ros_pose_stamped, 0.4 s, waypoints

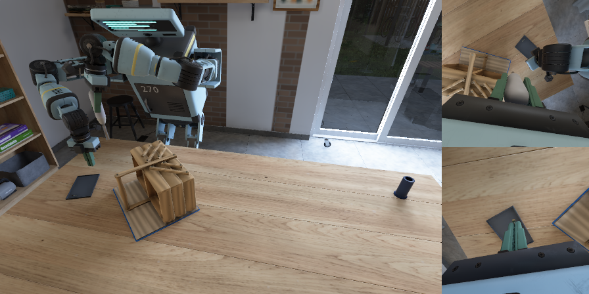R 515 -165 848, 1 0 -100, -10 100 0, 2. L 528 -42 1126, 18 -16 -97, -65 -76 1, 33. Base. Camera 1211 565 1468, -82 -18 -54, -21 98 0
right_pose: {position: {x: 0.5151, y: -0.1649, z: 0.8485}, orientation: {x: -0.048, y: 0.999, z: 0.001, w: 0.003}}
right_gripper: {position: 0.0021}
left_pose: {position: {x: 0.5279, y: -0.0417, z: 1.1256}, orientation: {x: 0.931, y: -0.344, z: 0.114, w: 0.045}}
left_gripper: {position: 0.0332}
base: {forward: 0.0000, left: 0.0000, turn_left: 0.000}

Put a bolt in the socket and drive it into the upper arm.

right_pose: {position: {x: 0.5154, y: -0.1631, z: 0.8548}, orientation: {x: 0.100, y: 0.995, z: 0.001, w: 0.003}}
right_gripper: {position: 0.0047}
left_pose: {position: {x: 0.5275, y: -0.0419, z: 1.1267}, orientation: {x: 0.931, y: -0.344, z: 0.114, w: 0.045}}
left_gripper: {position: 0.0002}
base: {forward: 0.0000, left: 0.0001, turn_left: 0.000}
